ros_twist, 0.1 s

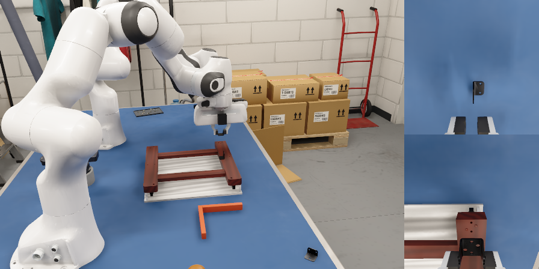R 521 119 107, 0 0 -100, 100 -1 0, 23. L 539 560 66, 0 0 -100, 6 100 0, 12. Camera 319 -1138 618, 9 92 -38, 99 -12 -3

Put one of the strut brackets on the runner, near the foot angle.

right_twist: {linear: {x: 0.000, y: -0.001, z: 0.000}, angular: {x: 0.00, y: 0.00, z: 0.00}}
right_gripper: {position: 0.020}
left_twist: {linear: {x: 0.001, y: -0.001, z: 0.000}, angular: {x: 0.00, y: 0.00, z: 0.00}}
left_gripper: {position: 0.012}
